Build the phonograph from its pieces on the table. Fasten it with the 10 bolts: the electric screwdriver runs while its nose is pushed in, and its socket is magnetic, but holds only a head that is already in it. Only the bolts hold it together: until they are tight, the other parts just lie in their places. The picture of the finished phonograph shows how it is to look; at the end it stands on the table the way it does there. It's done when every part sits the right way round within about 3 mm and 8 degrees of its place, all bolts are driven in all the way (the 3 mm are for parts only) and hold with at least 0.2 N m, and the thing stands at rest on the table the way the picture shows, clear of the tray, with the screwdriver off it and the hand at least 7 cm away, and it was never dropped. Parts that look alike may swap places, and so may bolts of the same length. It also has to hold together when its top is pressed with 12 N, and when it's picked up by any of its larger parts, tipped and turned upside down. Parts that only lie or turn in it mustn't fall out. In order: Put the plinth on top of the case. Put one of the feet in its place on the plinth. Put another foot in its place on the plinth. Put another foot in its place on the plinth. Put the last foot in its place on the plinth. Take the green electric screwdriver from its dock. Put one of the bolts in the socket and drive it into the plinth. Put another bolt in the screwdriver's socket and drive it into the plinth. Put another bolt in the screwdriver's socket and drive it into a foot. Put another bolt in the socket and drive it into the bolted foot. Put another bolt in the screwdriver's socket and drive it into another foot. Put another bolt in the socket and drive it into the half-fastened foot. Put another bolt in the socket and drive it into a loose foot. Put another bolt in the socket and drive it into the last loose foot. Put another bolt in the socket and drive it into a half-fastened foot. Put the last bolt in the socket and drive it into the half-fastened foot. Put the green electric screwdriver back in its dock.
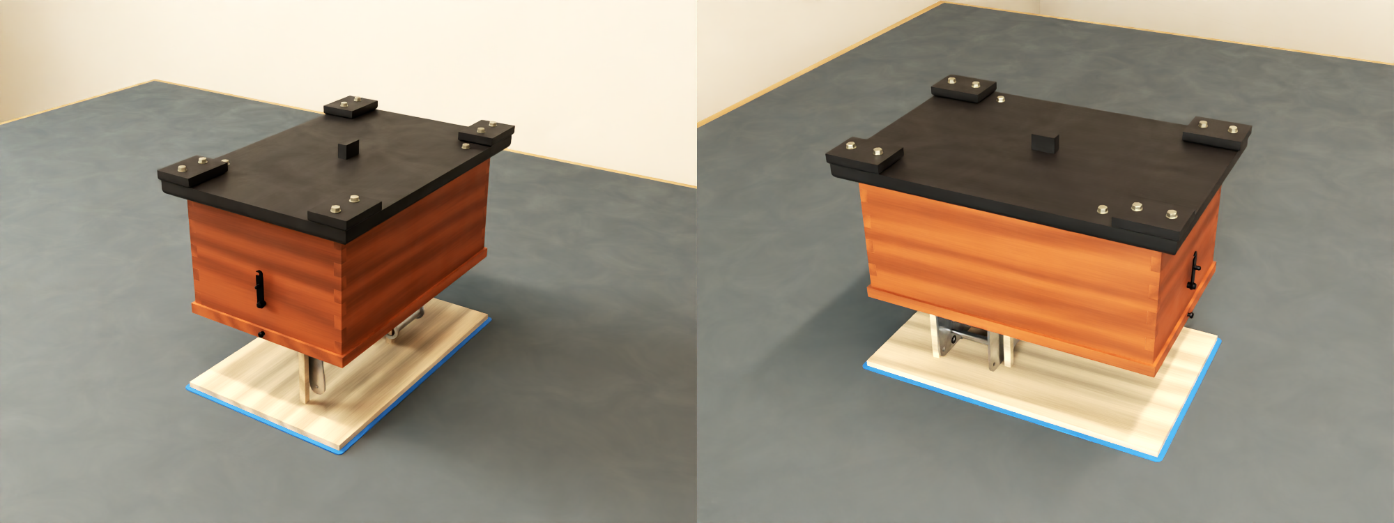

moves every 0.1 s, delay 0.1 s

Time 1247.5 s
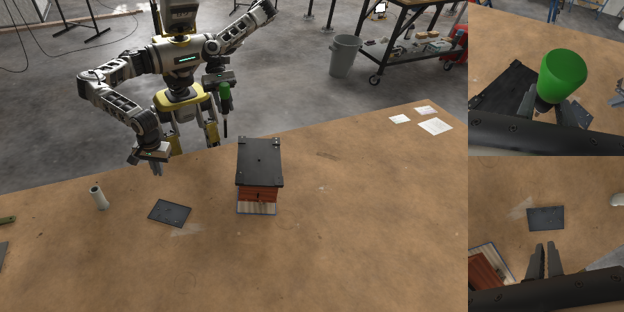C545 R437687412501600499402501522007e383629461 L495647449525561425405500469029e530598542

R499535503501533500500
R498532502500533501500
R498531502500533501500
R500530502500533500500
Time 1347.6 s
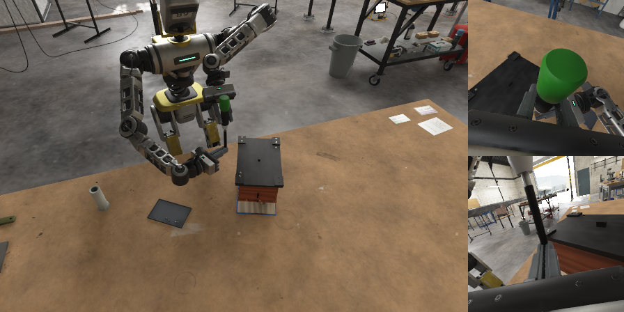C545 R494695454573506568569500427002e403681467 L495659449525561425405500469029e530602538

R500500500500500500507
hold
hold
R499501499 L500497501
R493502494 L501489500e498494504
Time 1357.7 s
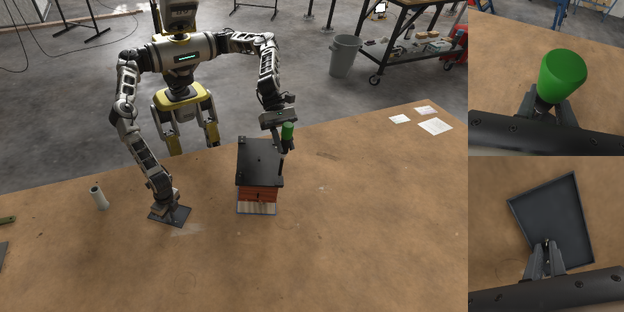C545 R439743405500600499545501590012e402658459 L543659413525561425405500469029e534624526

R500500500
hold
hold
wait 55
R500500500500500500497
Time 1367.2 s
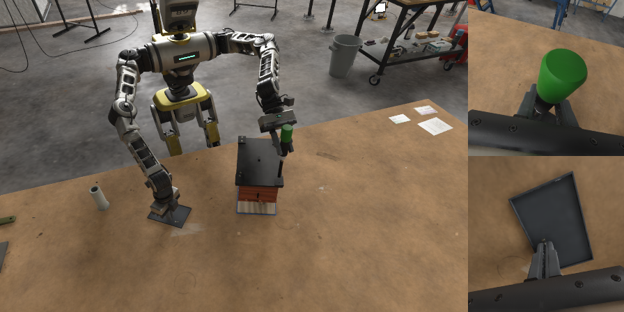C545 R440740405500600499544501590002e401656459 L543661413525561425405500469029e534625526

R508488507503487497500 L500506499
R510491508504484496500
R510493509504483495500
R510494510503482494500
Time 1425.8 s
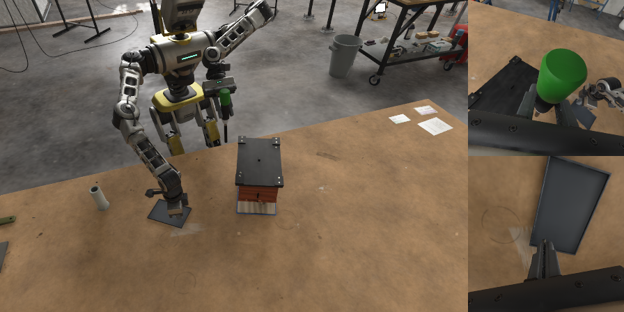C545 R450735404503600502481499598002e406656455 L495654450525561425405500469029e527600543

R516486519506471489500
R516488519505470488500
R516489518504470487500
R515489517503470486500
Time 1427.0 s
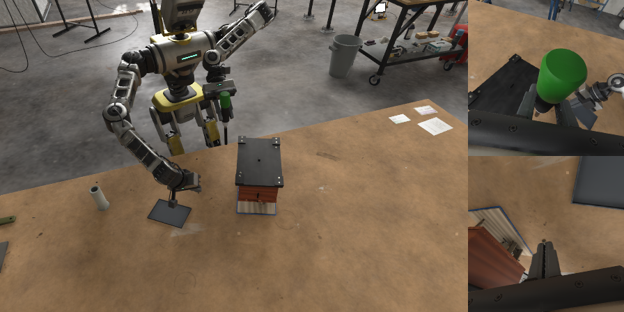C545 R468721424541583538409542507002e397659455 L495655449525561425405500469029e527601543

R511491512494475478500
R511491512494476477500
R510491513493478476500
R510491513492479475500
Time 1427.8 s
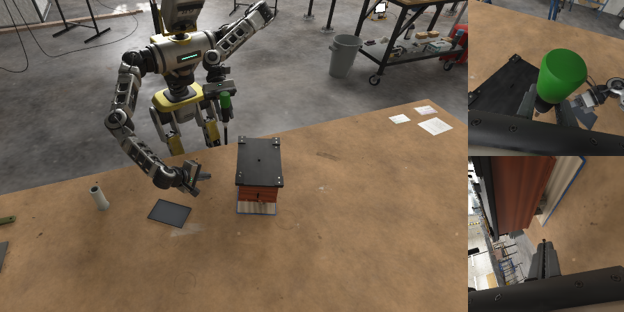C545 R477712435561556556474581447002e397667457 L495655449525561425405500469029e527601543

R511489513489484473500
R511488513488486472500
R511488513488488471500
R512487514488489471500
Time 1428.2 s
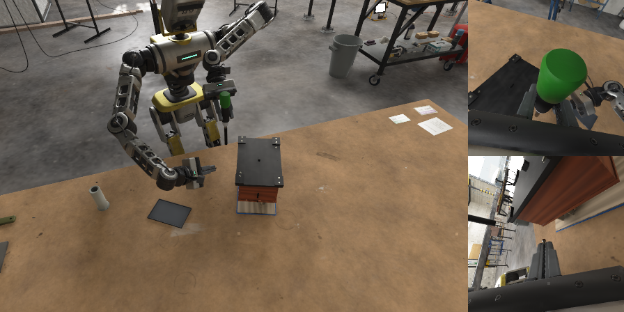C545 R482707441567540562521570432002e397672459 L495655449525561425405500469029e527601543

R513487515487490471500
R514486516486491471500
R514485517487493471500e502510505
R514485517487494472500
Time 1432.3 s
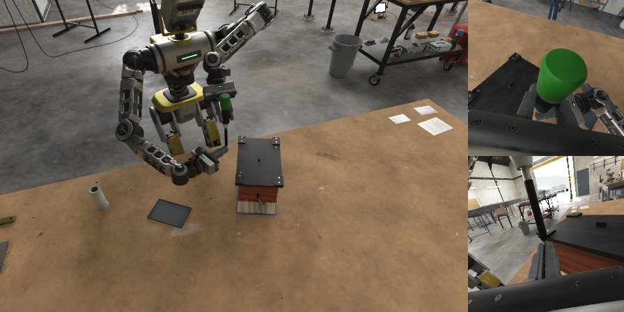C545 R494695454573506568568500427002e400683464 L495657449525561425405500469029e528602542

L500504501
L500505500
L500505500
L500505500
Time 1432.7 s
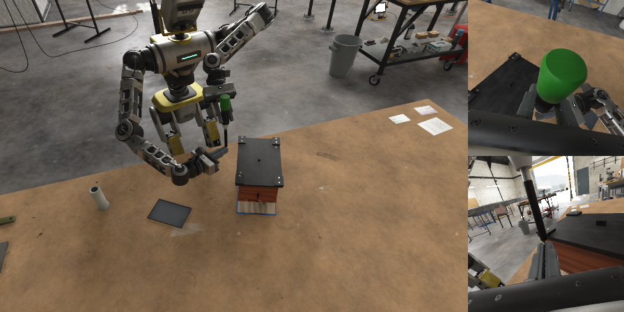C545 R494696454573507568568500427002e400683464 L495658450525561425405500469029e528602542

L500506500
L500506500
L500507500
L500507500
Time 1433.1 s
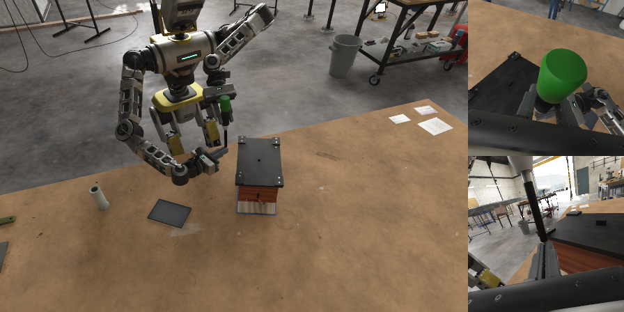C545 R494696454573507568568500427002e400683464 L495659449525561425405500469029e528603541

hold
hold
L499502500
L499498499
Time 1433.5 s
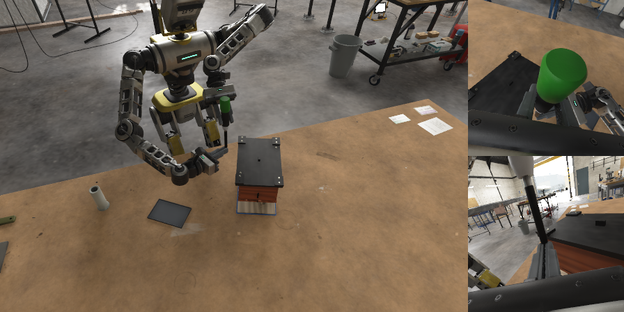C545 R494695454573507568568500427002e400683464 L495660449525561425405500469029e528603541

L499497499
L500497500
L500499500
hold
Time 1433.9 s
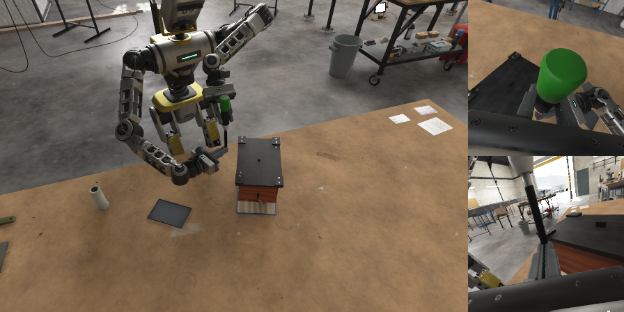C545 R494695454573506568568500427002e400683464 L495659449525561425405500469029e528603541

hold
hold
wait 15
R500500500500500500514
R500500500500500500507
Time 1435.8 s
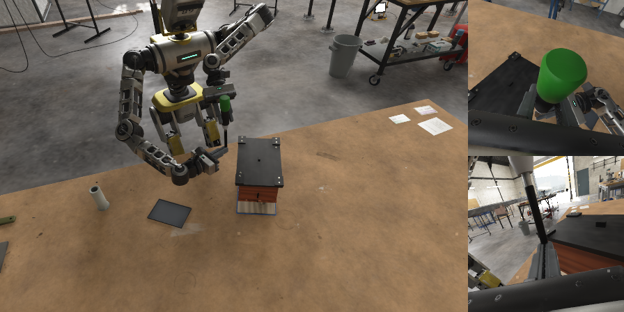C545 R494695454573506568568500427002e400683464 L495659449525561425405500469029e528603541

hold
hold
R497500498 L500495500e497496502
R490500492 L500487500
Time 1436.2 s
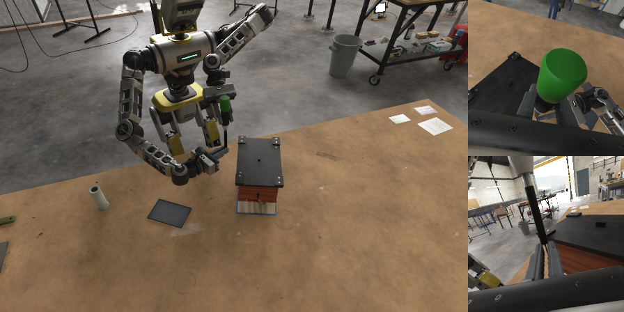C545 R494695454573506568568500427008e400683464 L495659449525561425405500469029e528603541

R482498484498500504500 L501482494500501500500
R476494476492501515500 L506482479500504500500
R473491472488502525500 L511485466500507500500
R473490473486503529500 L513490459500510500500
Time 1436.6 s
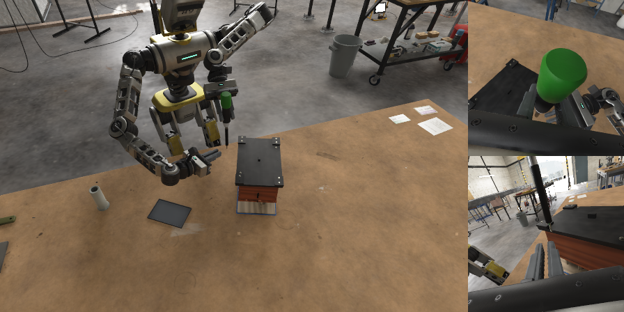C545 R486693446572522566567505426008e396678461 L497652443522561424404500472029e527602542

R475492476485504530500 L512493457499513500500
R477492477485505530500 L512494456499514500500
R477492477484506529500 L512494456499513500500
R477492477484507528500 L511496458499512500500
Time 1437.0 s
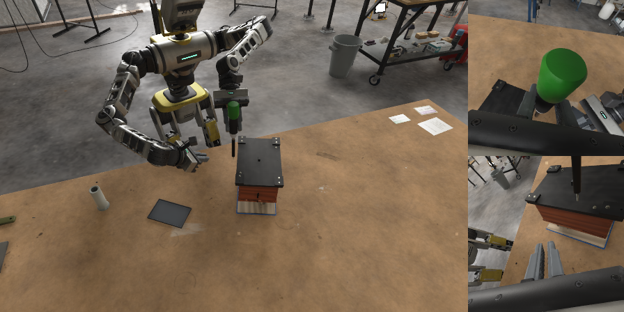C545 R475689435556565552556516419008e391662456 L502649424507562422400500491029e527612535

R476491476483508528500 L510498464499509500500
R474490475482509527500 L508499473499506500500
R472488474481509526500 L505500484
R470486473481509524500 L502500493499501500500
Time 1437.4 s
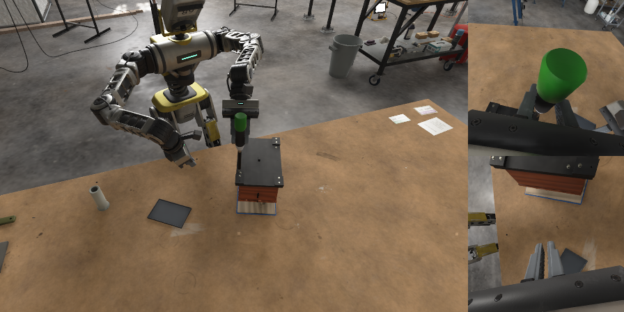C545 R463685424527593525538513409008e392649454 L506649410497562421400499503029e519624525

R473485475483508520500
R479488480488506515500 L500499501
R486492487492504509500
R493496494496502504500
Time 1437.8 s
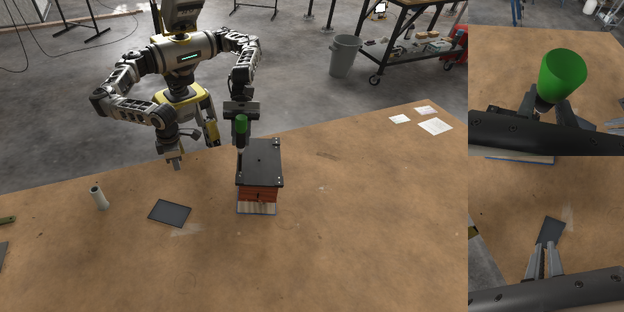C545 R453679414502600502525502403008e394640454 L506649409497561421400499503029e517625524

hold
hold
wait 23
R500500500
L500501501
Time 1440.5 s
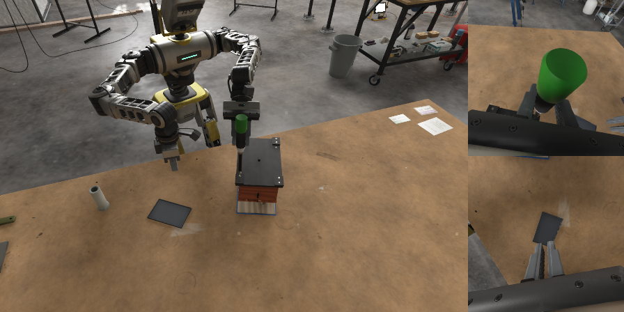C545 R452679413500600500524500403008e394639454 L506649409497561421400499503029e517625524

L500507500
L500513500
L499514501
L500512501
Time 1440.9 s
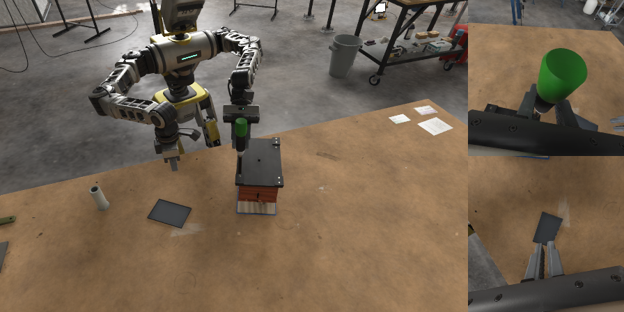C545 R452679413500600500524500403008e394639454 L506653409497561421400500503029e518626524

L500509500
L501506500
L500503500
L500502501
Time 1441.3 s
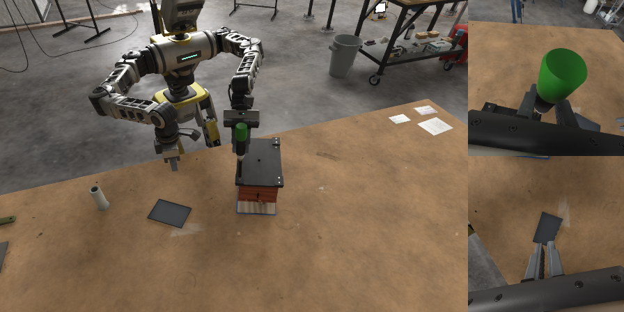C545 R452679413500600500524500403008e394639454 L507657409497561421400499503029e520628524

L499502501
L500502501
L500502500
hold
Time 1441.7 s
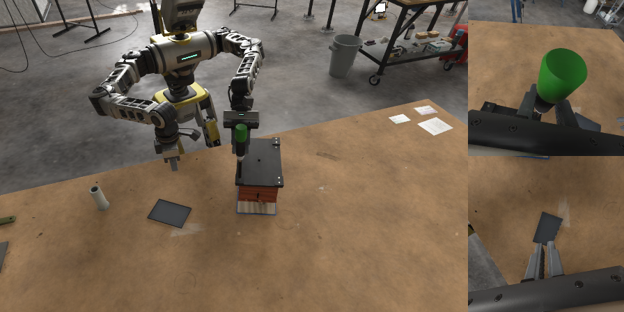C545 R452679413500600500524500403008e394639454 L506658409497561421400499503029e520629524

L500502500
hold
hold
hold
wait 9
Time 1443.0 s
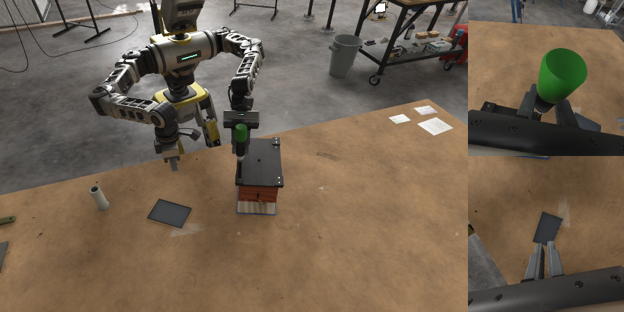C545 R452679413500600500524500403008e394639454 L506658409497561421400499503029e520629524

L500501500
L500499500
L500497500
hold
hold
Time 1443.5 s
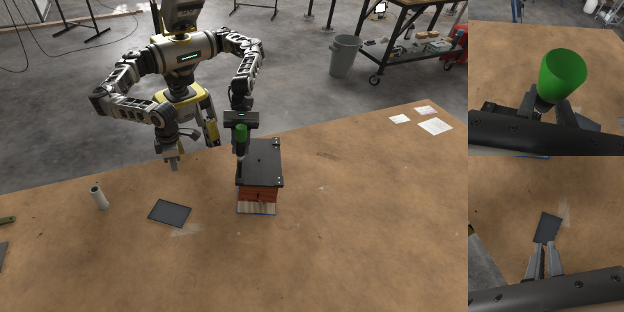C545 R452679413500600500524500403008e394639454 L506658409497561421400499503029e520629524

hold
hold
L500500500
L500501500
L500502500
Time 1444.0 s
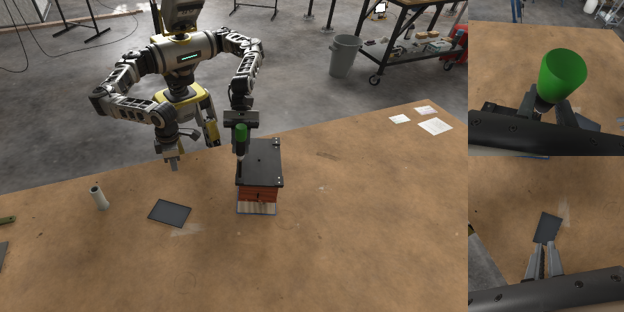C545 R452679413500600500524500403008e394639454 L506658409497561421400499503029e520628524

L500501500
L500501500
hold
hold
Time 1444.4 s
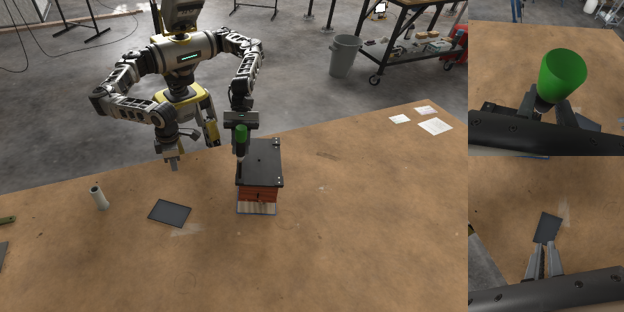C545 R452679413500600500524500403008e394639454 L506659409497561421400499503029e520629524

hold
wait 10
L500501500
L500503500
L500504500
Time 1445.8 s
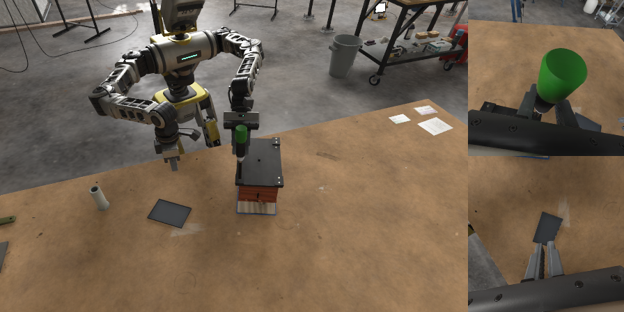C545 R452679413500600500524500403008e394639454 L506659409497561421400499503029e520629524

L500504501
L500503501
L500502500
hold
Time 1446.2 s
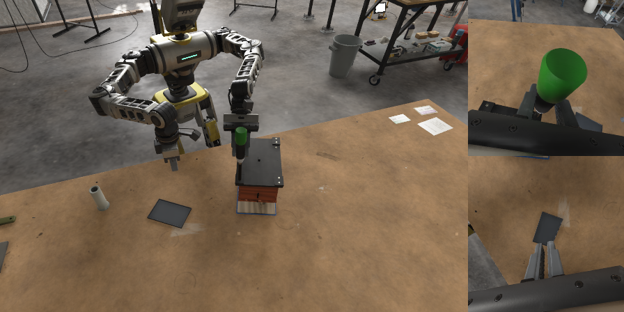C545 R452679413500600500524500403008e394639454 L506661409497561421400499503029e520630524

L500500500
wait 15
L500501500
L500503500
L500505500
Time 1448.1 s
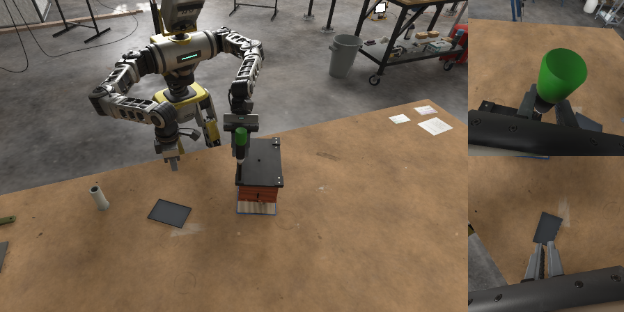C545 R452679413500600500524500403008e394639454 L506661409497561421400499503029e520630524

L500506499
L500506499
L500505499
hold
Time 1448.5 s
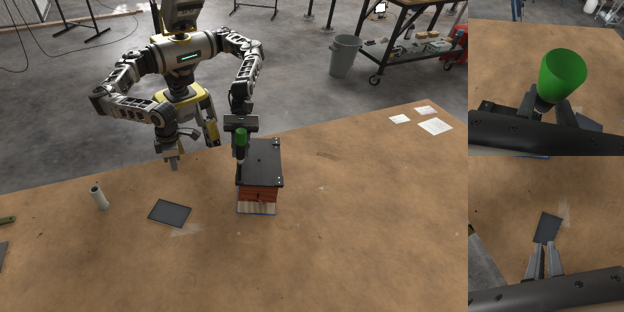C545 R452679414500600500524500403008e394639454 L506662409497561421400499503029e520630524

L501505499
hold
hold
L500504499
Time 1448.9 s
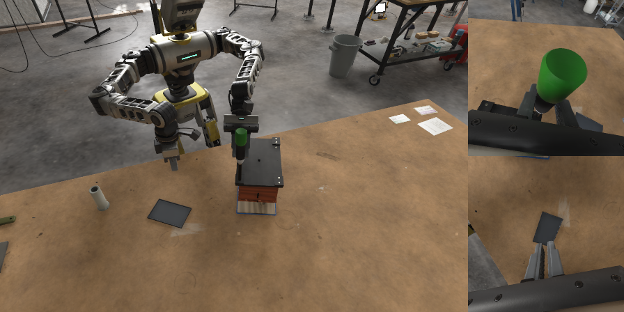C545 R452679414500600500524500403008e394639454 L506662409497561421400499503029e520631524

L500504499500500499500
hold
hold
hold
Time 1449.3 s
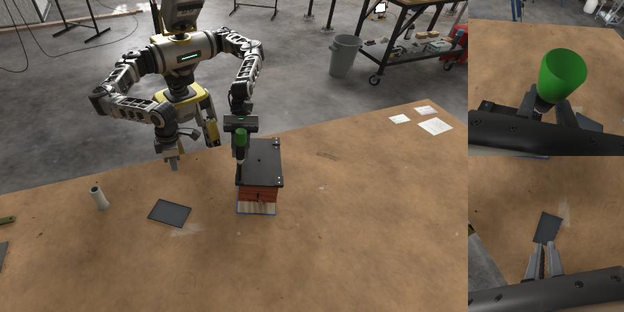C545 R452679414500600500524500403008e394639454 L506662409497561421400500503029e520630524

L500505499
hold
hold
hold
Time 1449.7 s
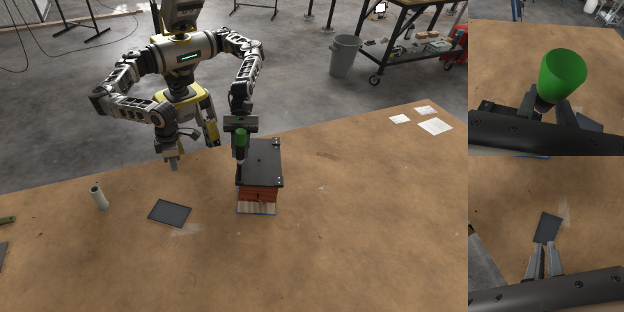C545 R452679414500600500524500403008e394639454 L506662409497561421400500503029e520630524

L500505500
hold
hold
hold
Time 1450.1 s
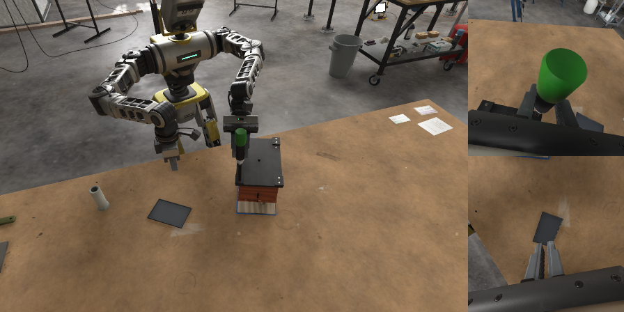C545 R452679414500600500524500403008e394639454 L506662409497560420400500503029e521630524

hold
L500505499
hold
L500505499
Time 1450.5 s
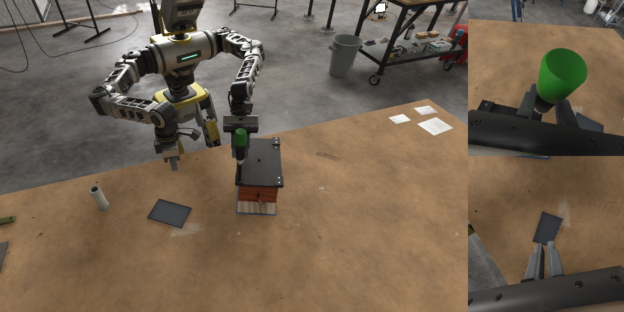C545 R452679414500600500524500403008e394639454 L506662409497560420400500503029e521630524

hold
L501505499
hold
hold
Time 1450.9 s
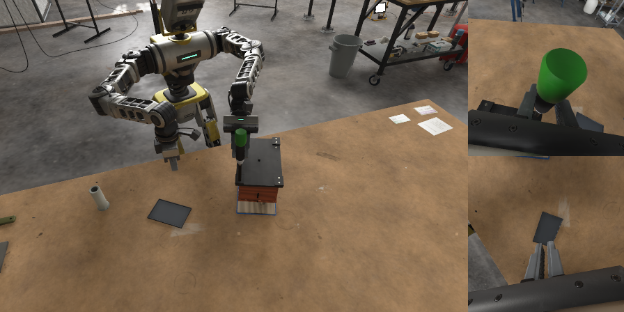C545 R452679414500600500524500403008e394639454 L506663409497561420400500503029e521631524

L500505499
hold
L500505499
L500505499
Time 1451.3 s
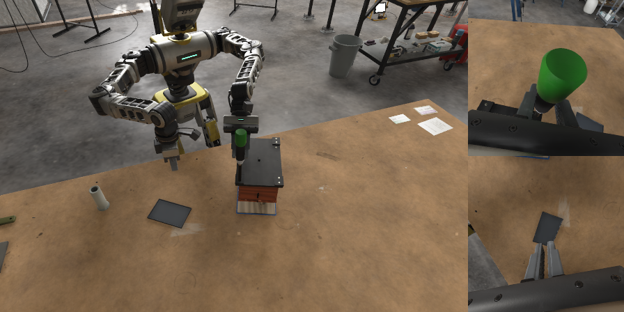C545 R452679414500600500524500403008e394639454 L506663409497561420400500503029e521631524

hold
L500505499
hold
L500505499
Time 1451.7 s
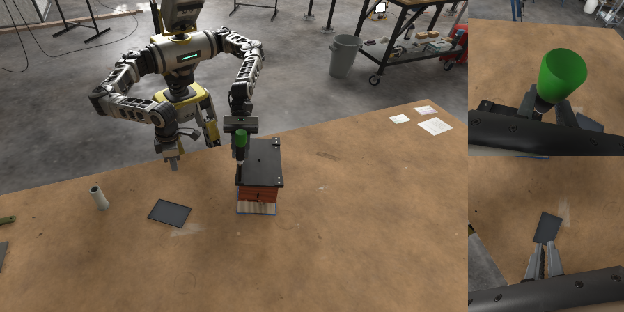C545 R452679414500600500524500403008e394639454 L506663409497561421400500503029e521631524

L500506499
hold
hold
hold
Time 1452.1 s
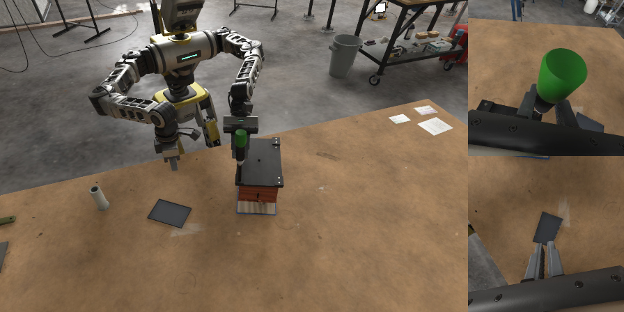C545 R452679414500600500524500403008e394639454 L506663409497561420400500503029e521631524

hold
hold
hold
L500506499
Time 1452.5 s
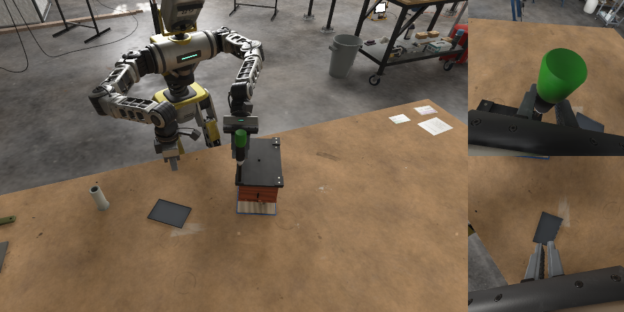C545 R452679414500600500524500403008e394639454 L506663409497561421400500503029e521631524

hold
hold
hold
hold
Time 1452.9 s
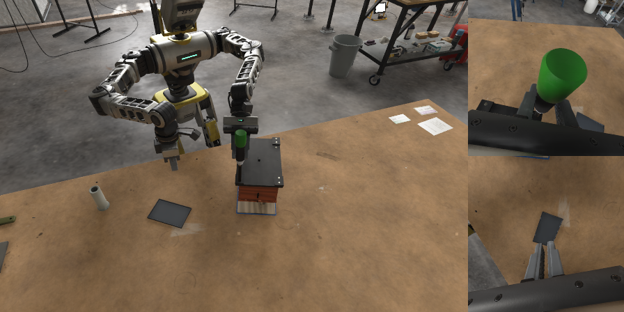C545 R452679414500600500524500403008e394639454 L506663409497561420400500503029e521631524

hold
hold
hold
hold
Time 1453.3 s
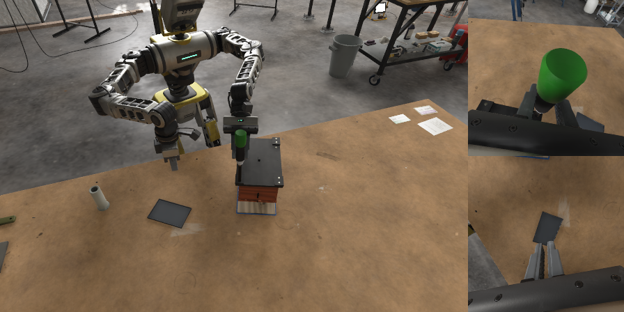C545 R452679414500600500524500403008e394639454 L506663409497561420400500503029e521631524

hold
hold
hold
hold
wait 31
